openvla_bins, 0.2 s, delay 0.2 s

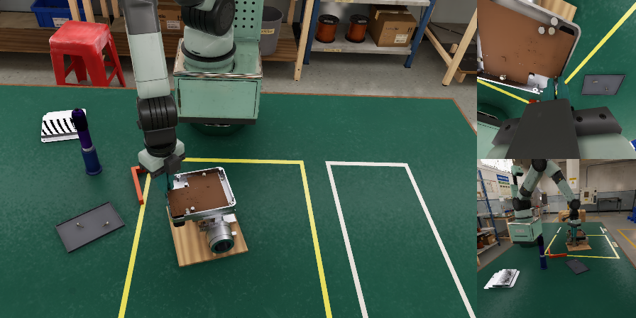R -176 62 972, -5 71 70, -69 49 -54, 8. Camera 869, 5 -72 -70

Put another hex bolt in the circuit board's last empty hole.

128 128 128 127 127 129 36
